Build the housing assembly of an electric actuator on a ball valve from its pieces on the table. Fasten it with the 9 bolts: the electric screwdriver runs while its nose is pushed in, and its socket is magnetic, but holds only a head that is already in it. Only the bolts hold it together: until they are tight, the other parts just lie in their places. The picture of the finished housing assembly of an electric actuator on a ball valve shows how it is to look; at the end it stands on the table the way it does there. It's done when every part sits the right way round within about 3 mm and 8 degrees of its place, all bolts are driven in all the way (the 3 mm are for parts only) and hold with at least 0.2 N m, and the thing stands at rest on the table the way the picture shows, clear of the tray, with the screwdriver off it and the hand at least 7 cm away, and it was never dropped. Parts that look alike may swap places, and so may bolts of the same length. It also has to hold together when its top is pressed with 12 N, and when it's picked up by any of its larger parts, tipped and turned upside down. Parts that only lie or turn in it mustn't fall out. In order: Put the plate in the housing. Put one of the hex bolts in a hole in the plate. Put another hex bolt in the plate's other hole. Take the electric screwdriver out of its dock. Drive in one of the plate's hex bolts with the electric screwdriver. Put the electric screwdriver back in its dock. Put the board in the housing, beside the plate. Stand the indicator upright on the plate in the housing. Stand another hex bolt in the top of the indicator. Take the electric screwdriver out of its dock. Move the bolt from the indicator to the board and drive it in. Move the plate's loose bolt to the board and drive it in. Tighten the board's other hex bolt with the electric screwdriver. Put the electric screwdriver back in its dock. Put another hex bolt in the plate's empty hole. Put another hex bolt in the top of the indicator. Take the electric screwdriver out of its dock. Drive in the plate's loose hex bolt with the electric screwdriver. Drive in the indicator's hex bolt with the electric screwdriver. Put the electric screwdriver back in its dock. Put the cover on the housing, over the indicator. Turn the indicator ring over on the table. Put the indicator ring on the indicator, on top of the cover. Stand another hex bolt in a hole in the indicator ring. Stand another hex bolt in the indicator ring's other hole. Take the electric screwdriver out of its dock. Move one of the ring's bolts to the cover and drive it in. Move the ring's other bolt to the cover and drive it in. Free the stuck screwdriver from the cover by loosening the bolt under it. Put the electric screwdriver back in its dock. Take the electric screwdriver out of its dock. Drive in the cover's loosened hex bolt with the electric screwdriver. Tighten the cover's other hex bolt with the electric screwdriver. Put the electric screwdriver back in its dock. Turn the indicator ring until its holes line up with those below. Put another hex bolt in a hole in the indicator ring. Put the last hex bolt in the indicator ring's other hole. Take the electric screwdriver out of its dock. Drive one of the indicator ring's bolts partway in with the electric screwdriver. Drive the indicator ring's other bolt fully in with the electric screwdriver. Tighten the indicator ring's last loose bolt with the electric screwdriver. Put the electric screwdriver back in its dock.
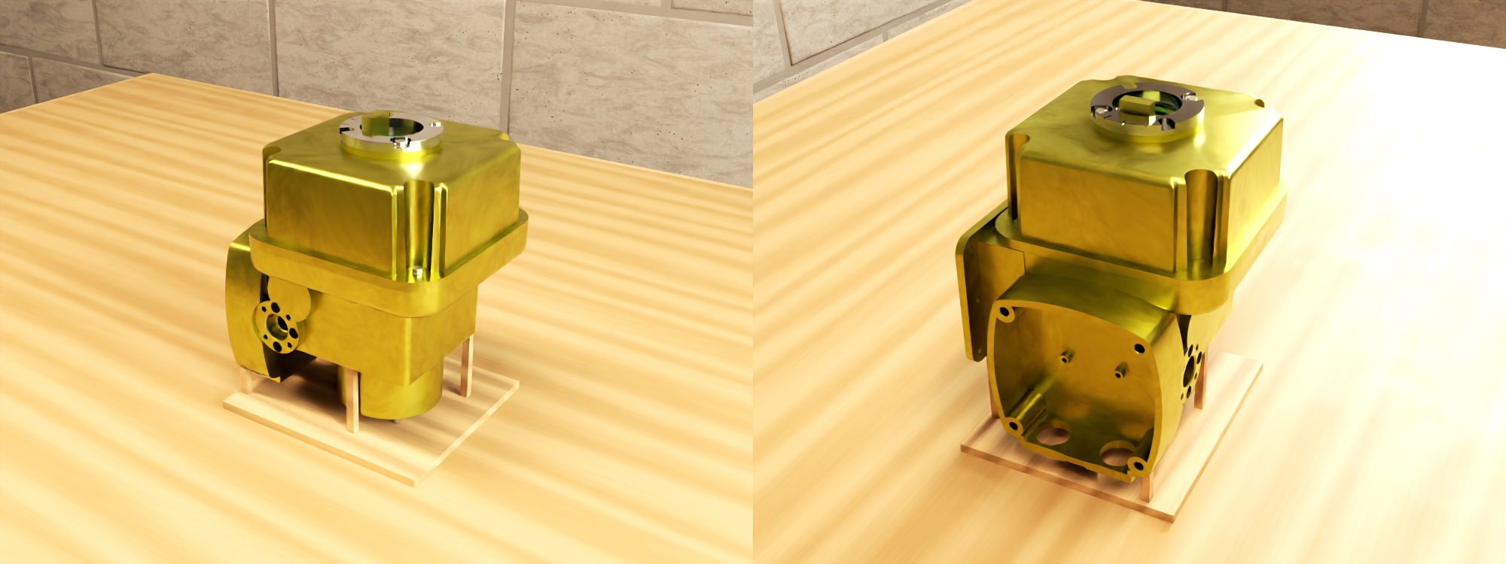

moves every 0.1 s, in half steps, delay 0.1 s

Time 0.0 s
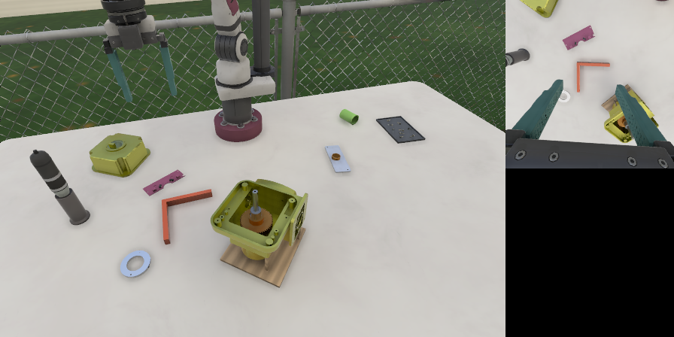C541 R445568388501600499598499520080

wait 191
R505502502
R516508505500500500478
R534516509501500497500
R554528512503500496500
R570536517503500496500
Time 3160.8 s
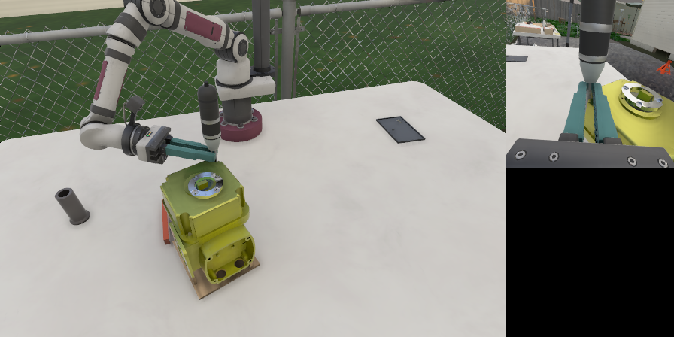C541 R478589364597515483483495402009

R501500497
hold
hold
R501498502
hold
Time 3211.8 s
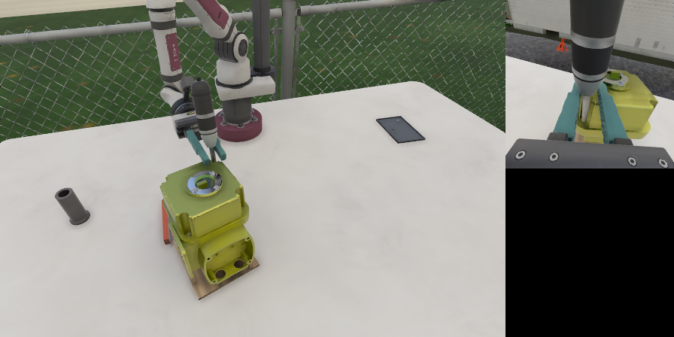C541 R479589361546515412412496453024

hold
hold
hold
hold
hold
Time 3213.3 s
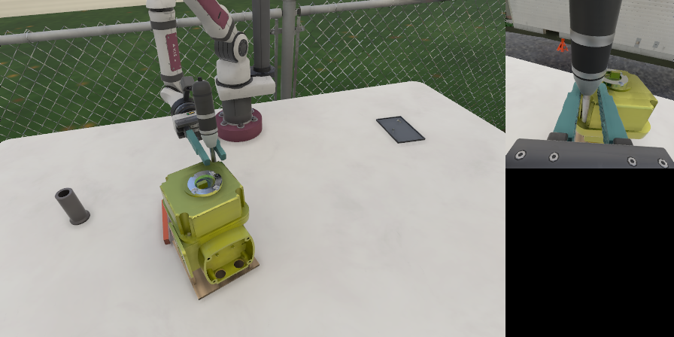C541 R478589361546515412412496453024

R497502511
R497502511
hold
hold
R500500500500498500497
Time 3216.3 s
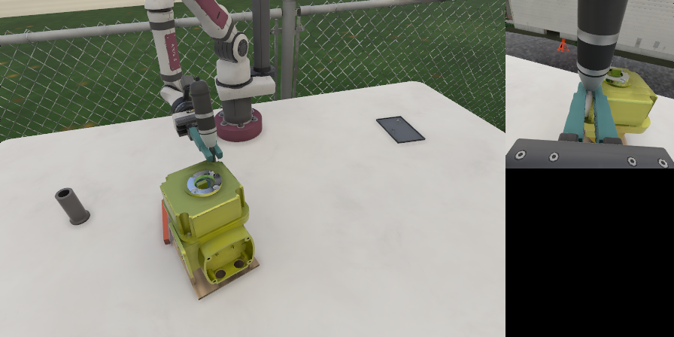C541 R478590363546515412412496453010

hold
hold
hold
hold
hold
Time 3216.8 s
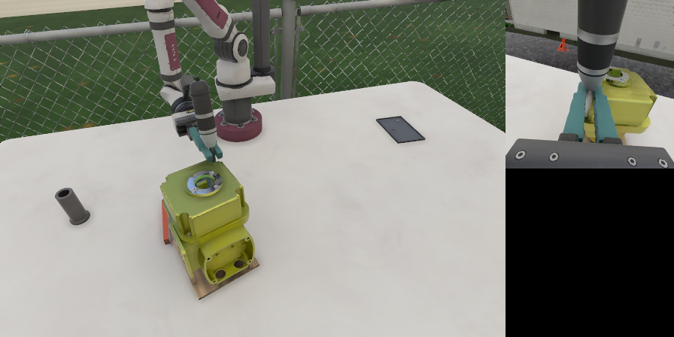C541 R478590363546515413412496453010

hold
hold
hold
hold
hold
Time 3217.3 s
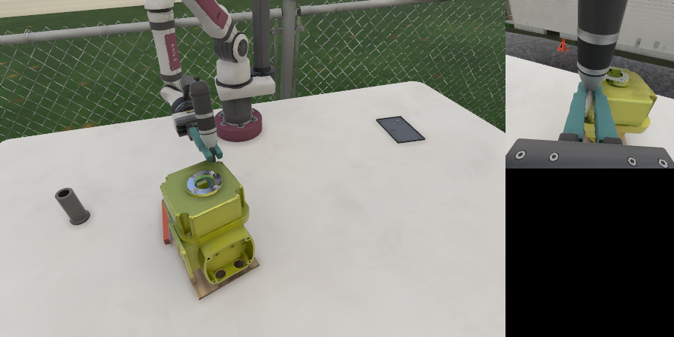C541 R478590363546515412412496453010

hold
hold
hold
hold
hold
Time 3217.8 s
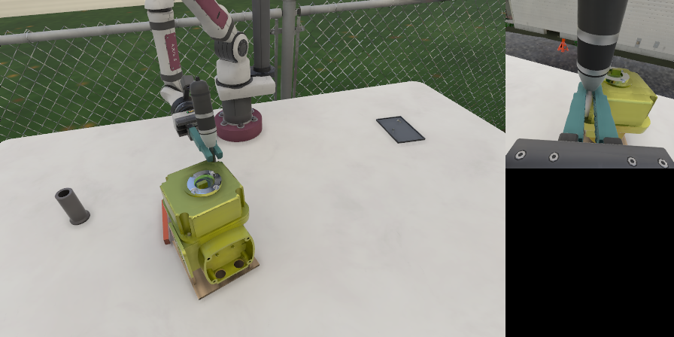C541 R478590363546515412412496453010

hold
hold
hold
hold
hold
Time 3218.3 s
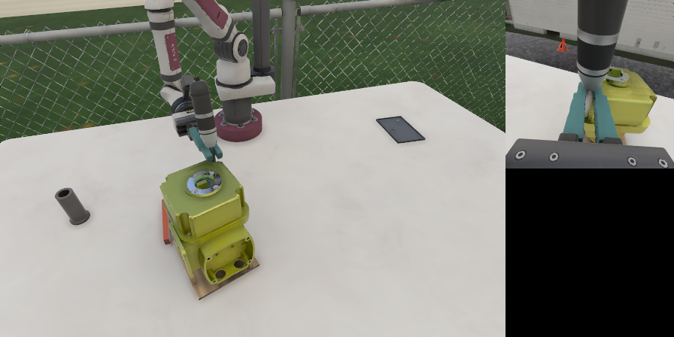C541 R478590363546515412412496453010

hold
hold
hold
hold
hold
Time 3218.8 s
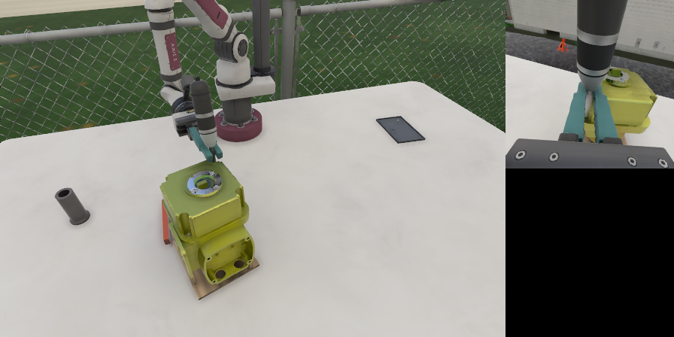C541 R478590363546515412412495453010

hold
hold
hold
hold
hold
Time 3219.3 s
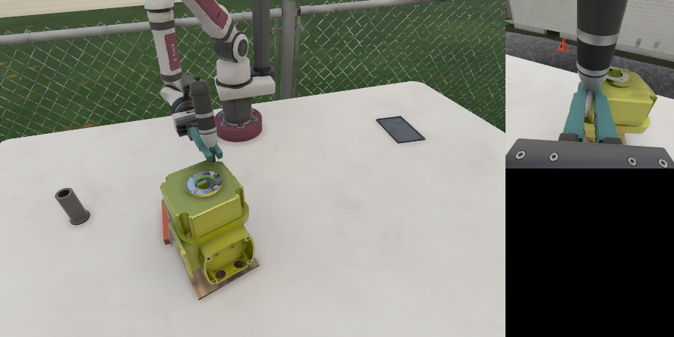C541 R478590363546515412412496453010

hold
hold
hold
hold
hold
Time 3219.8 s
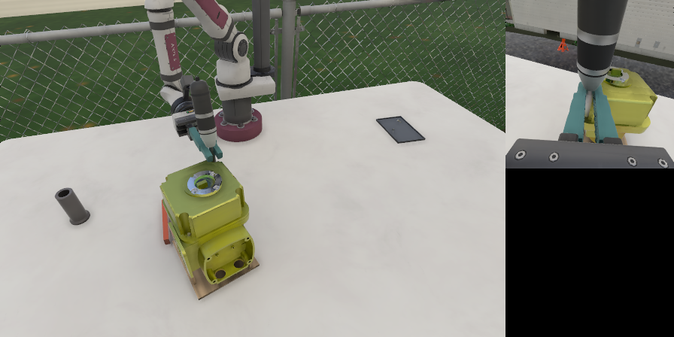C541 R478590363546515412412496453010

hold
hold
hold
hold
R499500498
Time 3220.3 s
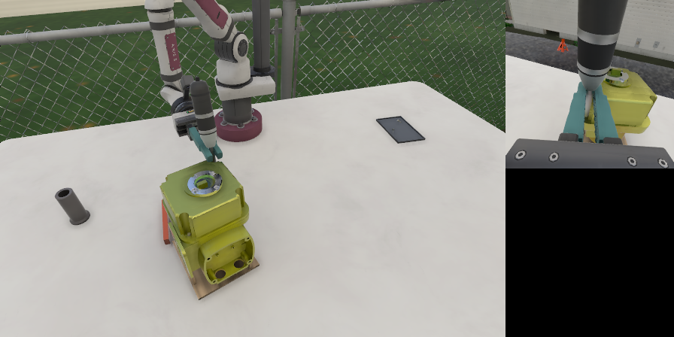C541 R478590363546515412412496453010

R500500496
hold
R502498495
R502498495
R502500495
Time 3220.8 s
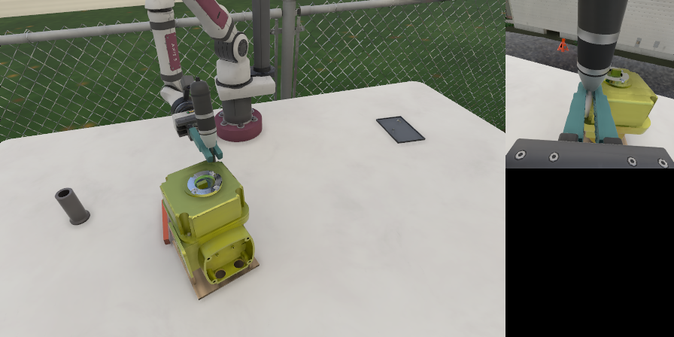C541 R478590363546515413412496453010

R502500495
R502500495
R502500495
R502498495
R502498495
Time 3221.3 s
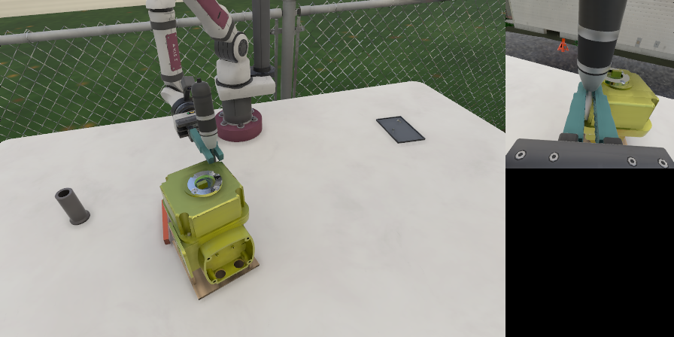C541 R479590361546515412412496453010

R501498497
hold
hold
hold
hold
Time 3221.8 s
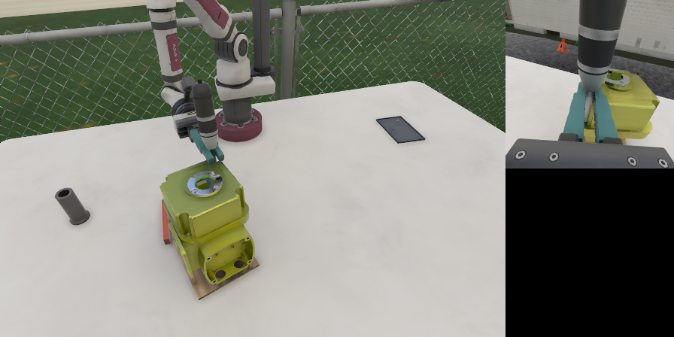C541 R479590361546515412412496453010

hold
hold
hold
hold
hold
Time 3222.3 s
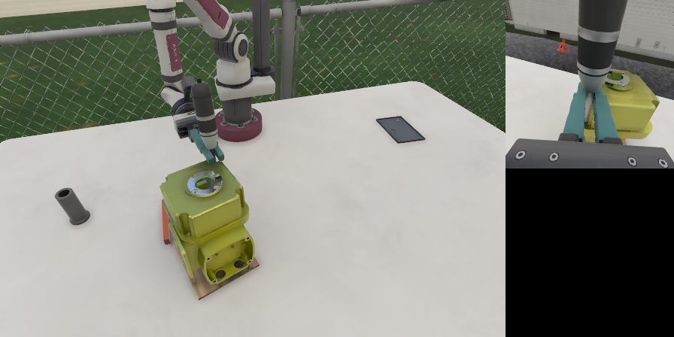C541 R479589361546515413412496453010

hold
hold
hold
hold
hold
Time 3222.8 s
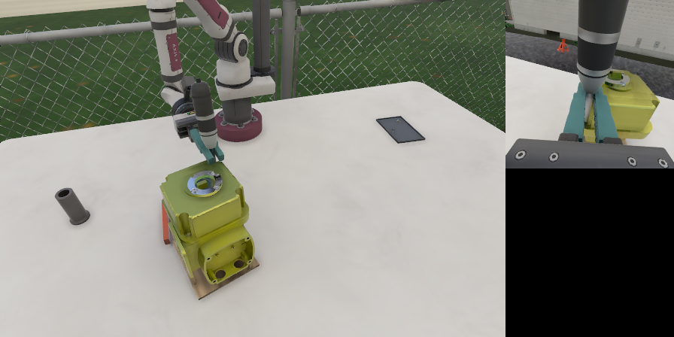C541 R479589361546515413412496453010

hold
hold
hold
hold
hold
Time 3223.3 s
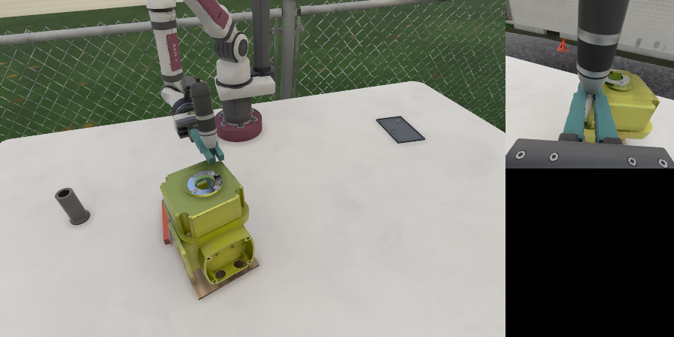C541 R479589361546515412412496453010

hold
hold
hold
hold
hold
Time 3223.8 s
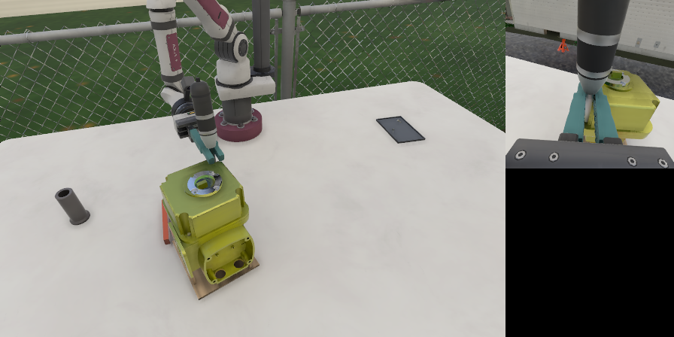C541 R479590361546515413412496453010

hold
hold
hold
hold
hold
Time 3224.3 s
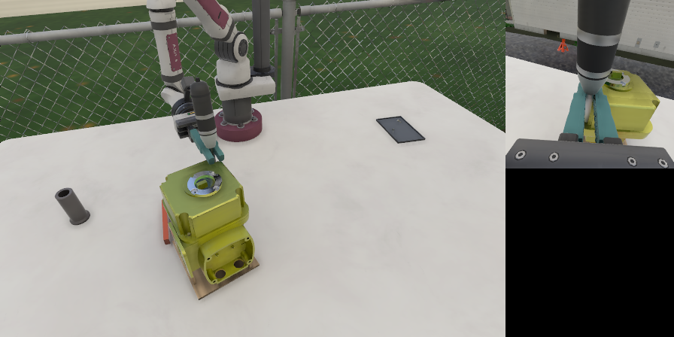C541 R479590361546515412412496453010

hold
hold
hold
hold
hold
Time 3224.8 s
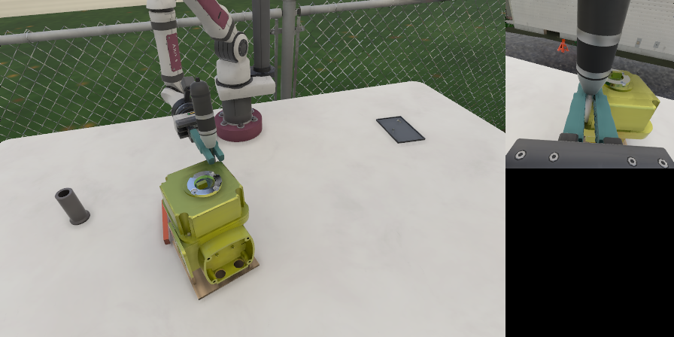C541 R479590361546515412412496453010

hold
hold
hold
hold
hold
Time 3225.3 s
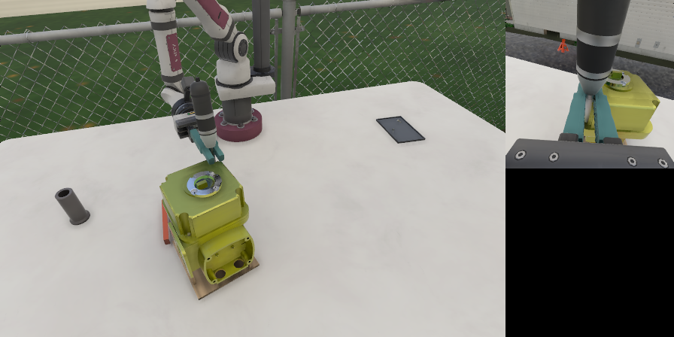C541 R479590361546515412412496453010

hold
hold
hold
hold
hold
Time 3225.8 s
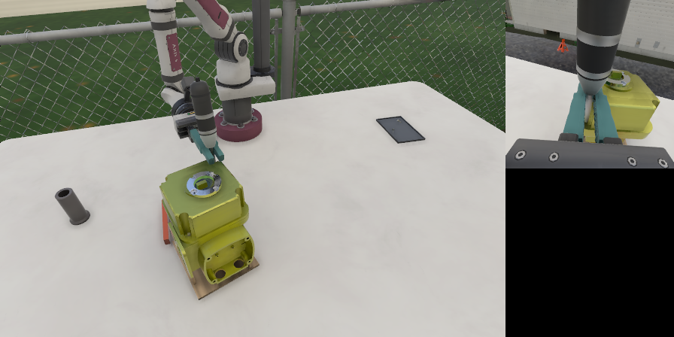C541 R479590361546515412412496453010

hold
hold
hold
hold
hold
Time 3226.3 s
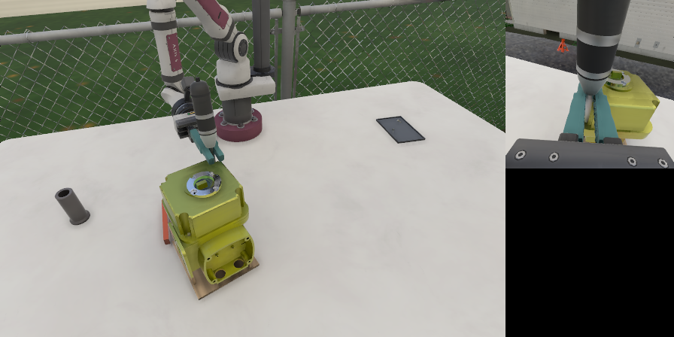C541 R479590361546515412412496453010

hold
hold
hold
hold
hold
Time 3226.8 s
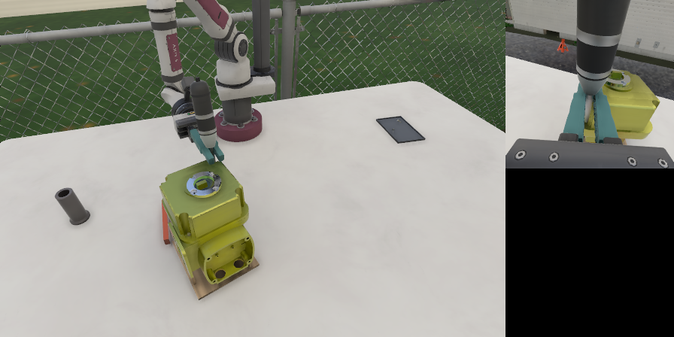C541 R479590361546515412412496453010

hold
hold
hold
hold
hold
